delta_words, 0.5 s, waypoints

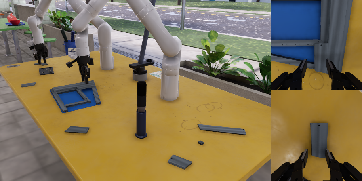R -738 502 1780, 1 100 4, 38 -4 92, 47. L -296 468 1271, 0 100 0, -49 0 87, 51. Camera 536, 0 39 92, 100 0 0

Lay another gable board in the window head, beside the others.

R right 1 down 7 ccw 1 close 1
